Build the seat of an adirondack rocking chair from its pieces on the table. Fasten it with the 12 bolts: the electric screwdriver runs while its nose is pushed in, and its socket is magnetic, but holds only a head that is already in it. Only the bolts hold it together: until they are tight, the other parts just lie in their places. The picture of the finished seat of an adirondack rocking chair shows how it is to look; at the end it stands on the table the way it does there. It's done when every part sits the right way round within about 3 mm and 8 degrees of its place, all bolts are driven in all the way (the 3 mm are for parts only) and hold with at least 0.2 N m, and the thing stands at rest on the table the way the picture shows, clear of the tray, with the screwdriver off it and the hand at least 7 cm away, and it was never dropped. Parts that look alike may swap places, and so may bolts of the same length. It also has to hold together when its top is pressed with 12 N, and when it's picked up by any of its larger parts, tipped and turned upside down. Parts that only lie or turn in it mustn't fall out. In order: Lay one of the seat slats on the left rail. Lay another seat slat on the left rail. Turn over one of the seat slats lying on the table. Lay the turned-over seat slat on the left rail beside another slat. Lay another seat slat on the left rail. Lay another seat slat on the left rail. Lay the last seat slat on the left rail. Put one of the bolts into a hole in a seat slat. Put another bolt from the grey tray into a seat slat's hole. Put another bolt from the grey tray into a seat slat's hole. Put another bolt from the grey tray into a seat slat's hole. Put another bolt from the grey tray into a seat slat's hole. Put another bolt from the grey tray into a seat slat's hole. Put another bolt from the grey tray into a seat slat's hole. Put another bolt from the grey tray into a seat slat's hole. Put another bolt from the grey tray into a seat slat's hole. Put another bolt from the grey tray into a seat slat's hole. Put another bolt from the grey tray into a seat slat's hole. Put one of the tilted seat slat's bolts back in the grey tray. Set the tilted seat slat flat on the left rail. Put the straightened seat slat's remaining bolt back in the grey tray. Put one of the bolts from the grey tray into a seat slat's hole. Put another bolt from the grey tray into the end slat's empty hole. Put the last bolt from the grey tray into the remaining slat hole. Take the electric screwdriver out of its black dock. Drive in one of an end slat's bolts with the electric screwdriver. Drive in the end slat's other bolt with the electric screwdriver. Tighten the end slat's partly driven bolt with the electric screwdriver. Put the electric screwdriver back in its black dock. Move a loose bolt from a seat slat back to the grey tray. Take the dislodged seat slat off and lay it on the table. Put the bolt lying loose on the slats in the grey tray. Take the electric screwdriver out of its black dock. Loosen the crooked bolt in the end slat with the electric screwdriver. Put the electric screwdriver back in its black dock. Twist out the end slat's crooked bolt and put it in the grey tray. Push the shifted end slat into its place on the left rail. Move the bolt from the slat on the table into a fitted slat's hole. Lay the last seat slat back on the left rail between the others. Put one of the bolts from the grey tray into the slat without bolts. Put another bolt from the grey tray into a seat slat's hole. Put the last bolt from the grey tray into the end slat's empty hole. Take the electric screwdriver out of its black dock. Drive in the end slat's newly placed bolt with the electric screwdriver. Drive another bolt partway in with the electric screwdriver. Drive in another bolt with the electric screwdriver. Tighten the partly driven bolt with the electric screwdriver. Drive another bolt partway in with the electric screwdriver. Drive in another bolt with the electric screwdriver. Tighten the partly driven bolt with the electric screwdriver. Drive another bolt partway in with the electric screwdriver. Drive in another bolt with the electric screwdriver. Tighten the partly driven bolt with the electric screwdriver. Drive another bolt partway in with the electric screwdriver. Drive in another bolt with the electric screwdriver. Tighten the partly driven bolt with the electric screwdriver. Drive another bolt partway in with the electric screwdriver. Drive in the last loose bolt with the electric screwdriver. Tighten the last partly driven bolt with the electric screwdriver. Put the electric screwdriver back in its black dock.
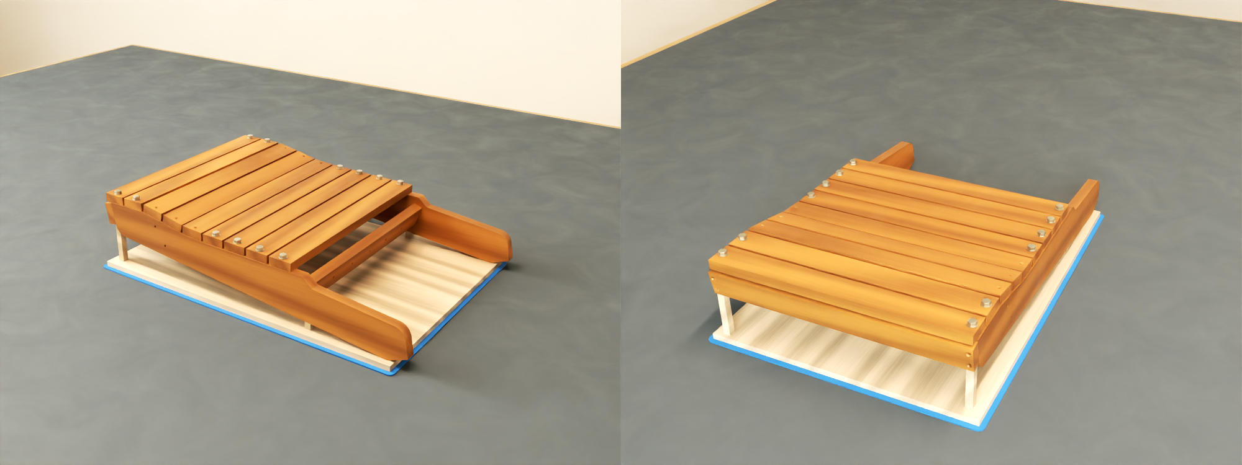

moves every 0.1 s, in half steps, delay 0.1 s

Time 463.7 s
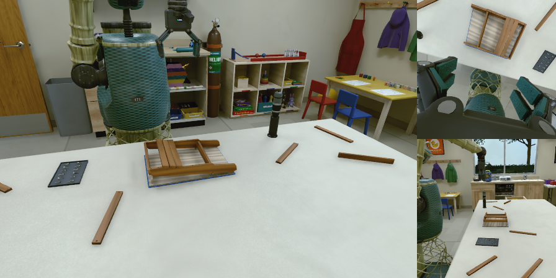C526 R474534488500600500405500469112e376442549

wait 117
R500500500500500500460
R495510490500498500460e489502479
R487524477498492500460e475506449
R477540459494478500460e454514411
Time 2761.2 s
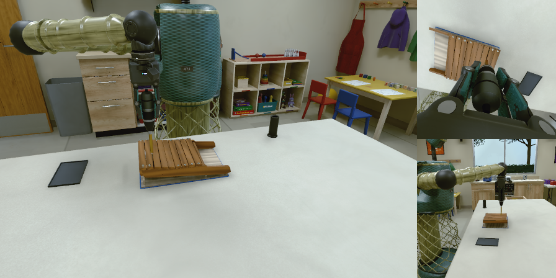C526 R455566437500600501403500474035e346521490

R516512461
R507508482
hold
hold
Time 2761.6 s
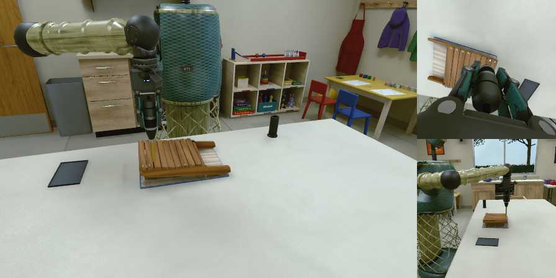C526 R458569429500600500403500474035e352522486

hold
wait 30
R500496500
R494494496
R486494493
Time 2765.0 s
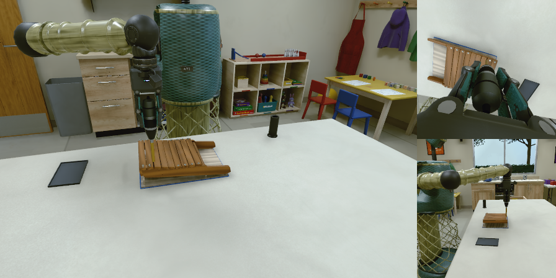C526 R457569429500600500403500474035e352522486

R485500491
R490506493
R496508498
R500504500
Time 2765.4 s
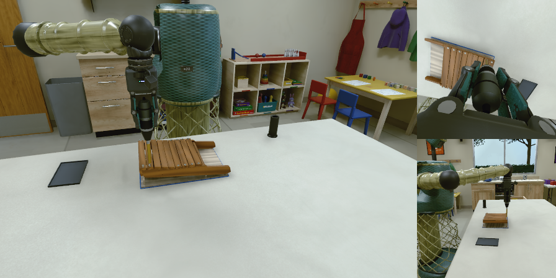C526 R455569428500600500404500474035e351522487

R500502502
hold
R500500500
hold
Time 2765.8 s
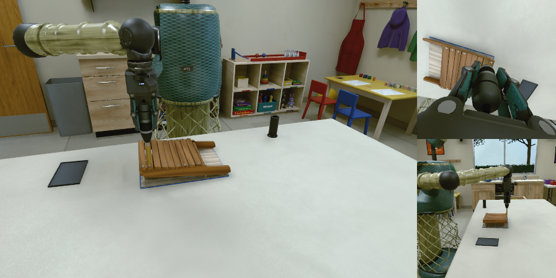C526 R454571428500600500403500474035e350523487

R502498500
R504498500
R506498500
R504498502
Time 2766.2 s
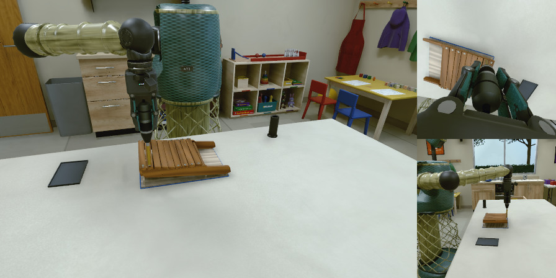C526 R455571427500600500403500474035e351523487

R502498504
R500500506
R498500504
R496500502
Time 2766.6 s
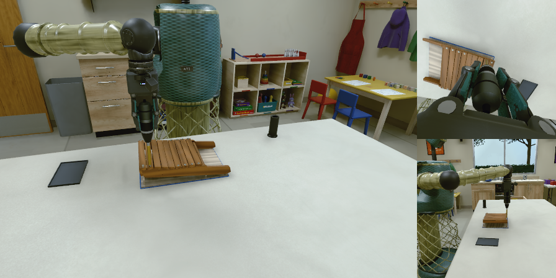C526 R455571428499600500403499474035e351522487

R498500498
hold
R502502498
hold
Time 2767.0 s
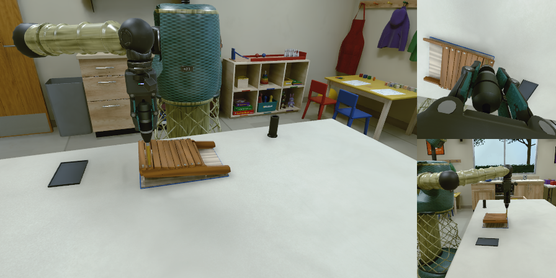C526 R454571428500600500403500474035e350523487

R504500500
R502498502
R502500502
hold
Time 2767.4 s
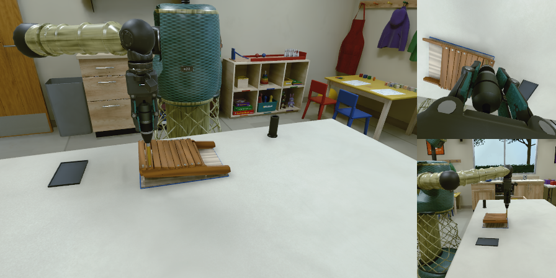C526 R455571428500600500403500474035e351523487

R500500500
hold
hold
hold
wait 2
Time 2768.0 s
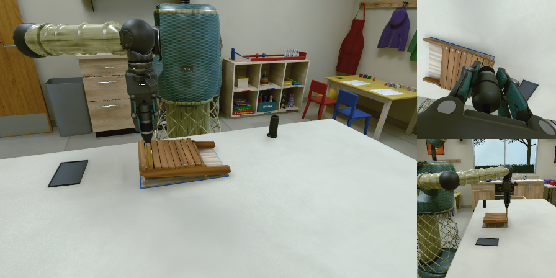C526 R455571428500600500403500474035e350523487

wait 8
R500502500
R500504500
hold
R502504500
hold
hold
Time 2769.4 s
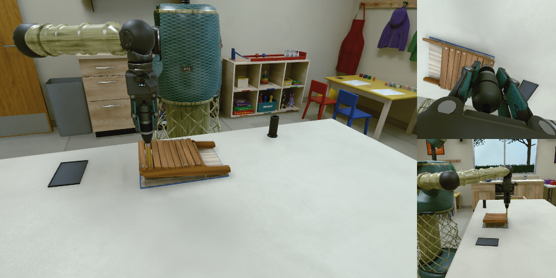C526 R455571428500600500403500474035e350523487

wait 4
R500506502
R500508500
R500508500
R500508500
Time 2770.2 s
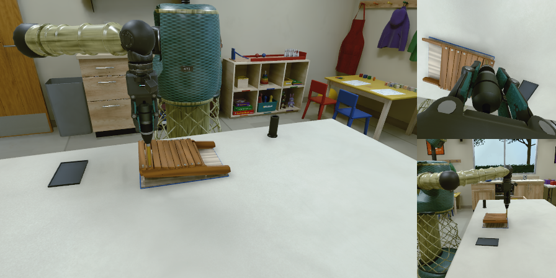C526 R455572428500600500403500474035e350523487

hold
hold
R500508500500494500500e500512500
R502508500500488500500
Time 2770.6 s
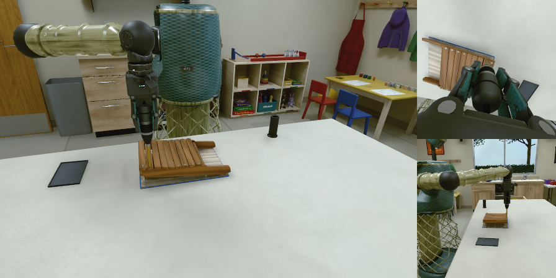C526 R455572428500600500403500474035e350523487

R502506500500486500500
R500506500500486500500
R500506500500486500500
R500506500500486500500
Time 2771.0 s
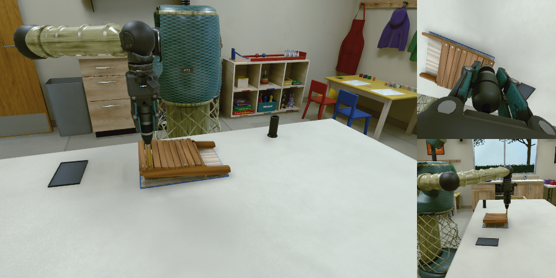C526 R455572428500600500406500465035e350524487

R500506500500486500500
R502506500500486500500
R502504500500486500500
R502504500500484500500
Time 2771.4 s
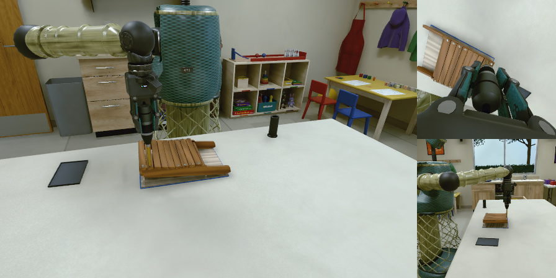C526 R455572428500600500410500456035e350524487

R500506500500484500500
R500506500500486500500
R500504500500486500500
R500504500500486500500
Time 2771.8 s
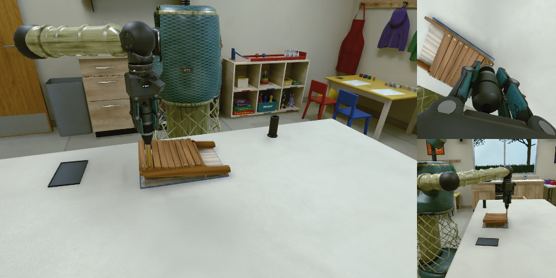C526 R455572428500600500416500446035e350524487

hold
hold
hold
hold
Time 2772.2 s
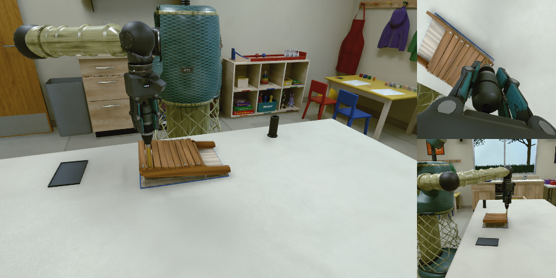C526 R455572428500600500420500441035e350524487

hold
hold
hold
hold
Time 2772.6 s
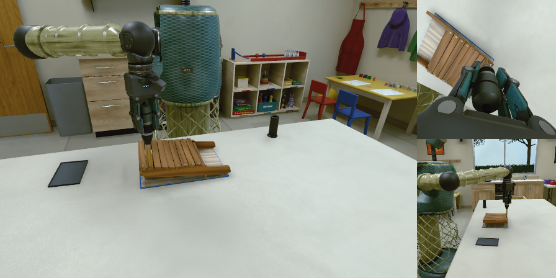C526 R455572428500600500420500441035e350524487

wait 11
R502504502
hold
hold
R500504500
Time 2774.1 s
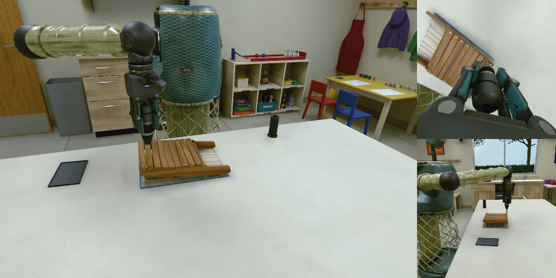C526 R455572428500600500419500441035e350524487

hold
hold
hold
hold
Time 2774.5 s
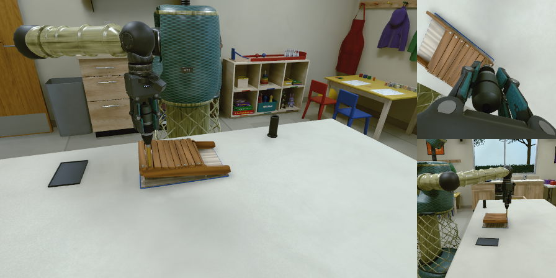C526 R455572428500600500419500441035e350524487

hold
hold
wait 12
R502502500
R502500500
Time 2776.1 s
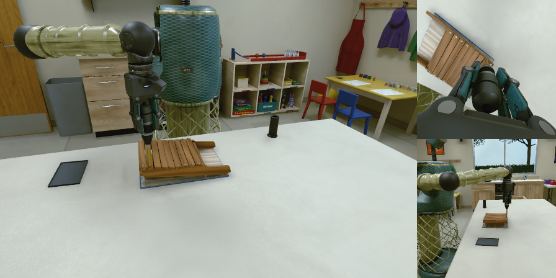C526 R455572428500600500419500441035e350524487

R500498502
R500498502500512500500
R500500500500534500500
R502500500500560500500
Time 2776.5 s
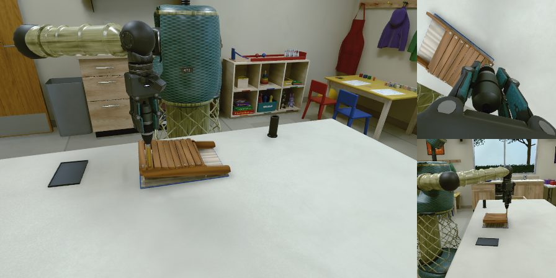C526 R455572428500600499418500443035e350524487

R502500500500586500500e502500500
R500500500500598500500
R500500500500602500500
R500500500500602500500e498496500
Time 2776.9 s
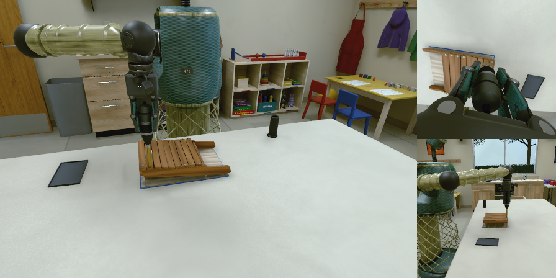C526 R455572428500600499400500498035e351523487

R500500500500604500500
R498500500500604500500
R498500500500604500500e498496502
R500500500500602500500
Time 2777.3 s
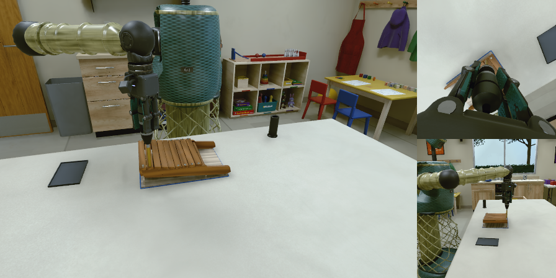C526 R454572428500600500428500569035e350521487

R500500500500604500500
R500500502500602502500e500496500
R500500502500602502500
R500500502500602500500
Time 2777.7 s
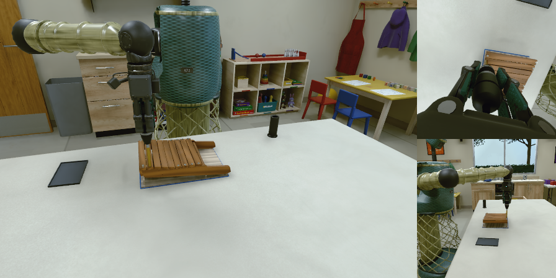C526 R454572428500600500496500600035e350520487

R500500502500604500500e498494502
R500500502500602500500
R500500502500602500500
R500500502500604500500e500494500
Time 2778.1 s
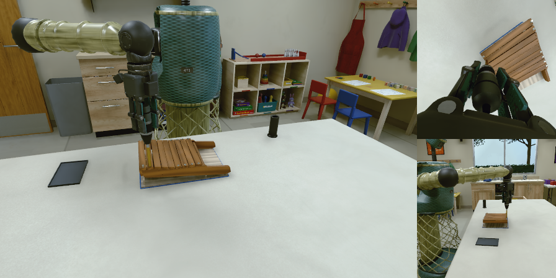C526 R454572428500600500559500580035e350518488

R502500502500604502500
R502500500500602502500
R502500502500602500500e502494500
R500500502500590500500
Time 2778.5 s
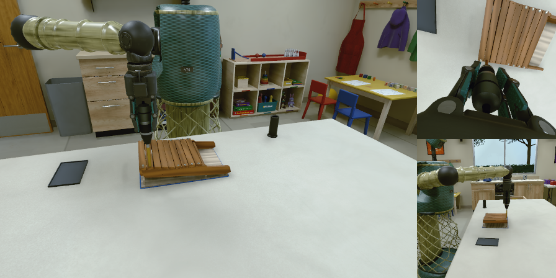C526 R454572428500600500600500506035e350516488

R500500500500570500500
R500500500502542500500
hold
R500500502500502502500
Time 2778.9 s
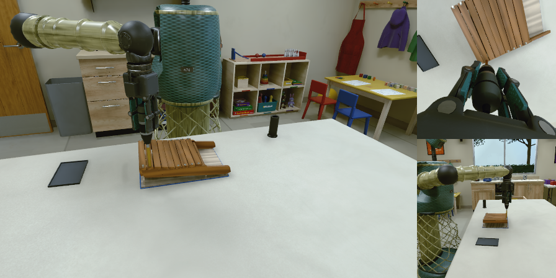C526 R454572428500600500589500455035e350515488

hold
R500500500
hold
hold
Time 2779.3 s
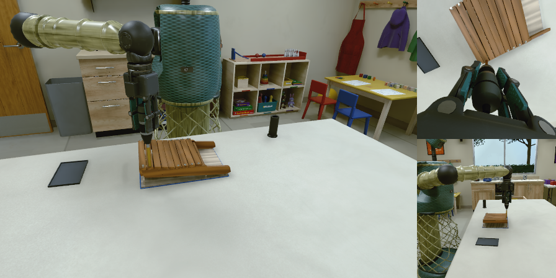C526 R454572428500600500589500454035e350515488

hold
hold
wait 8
R500496500500498500500
R500494500500496500500
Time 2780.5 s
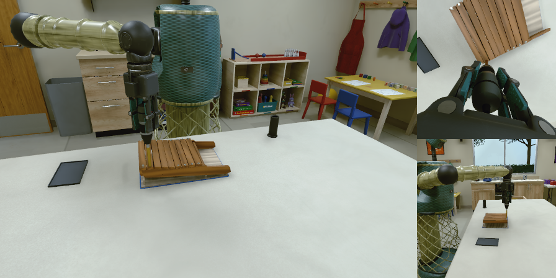C526 R454572428500600500589500455035e350515488

R502490502
R502486502500498502500
R502486502
hold
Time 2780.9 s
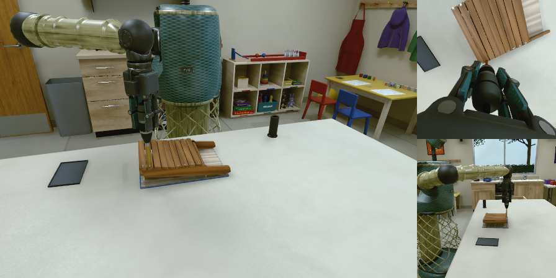C526 R454571428500600500590500456035e350514488

hold
hold
hold
R502496502500494500500
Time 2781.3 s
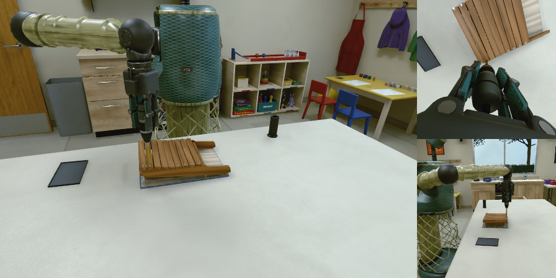C526 R454571428500600501590500456035e350514488

R502498500500474500500
R500498500500452500500e498510500
R500498500500426500500
R500496500500408498500
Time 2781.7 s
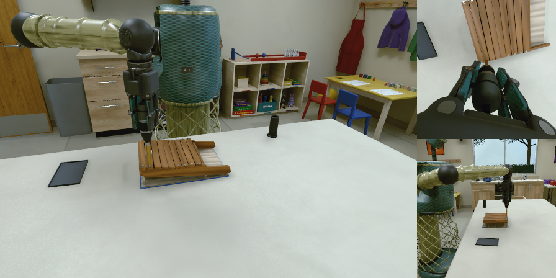C526 R454571428500600501598500481035e350515488

R500496500500400498500e500510498
R500498500500398500500
R500500500500400500500
R502496500500400500500e502510498
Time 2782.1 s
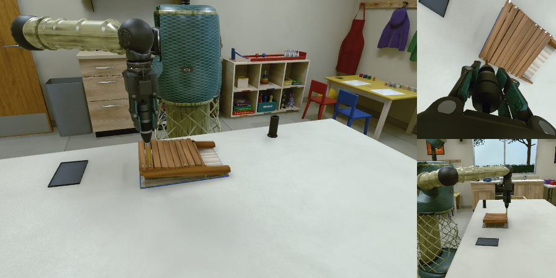C526 R454571428500600500585500553035e350517488

R500496500500400500500
R500498500500398500500
R502498500500398500500e502508498
R502496500500398500500
